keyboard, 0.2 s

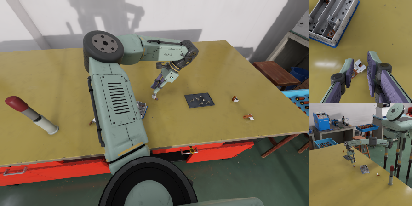R 8 469 489, -56 83 -9, -15 1 99, 22. Base. Camera 541, 0 77 63, 100 0 0

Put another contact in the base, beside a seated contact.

> a3 r1 w1 i2 q9 l7
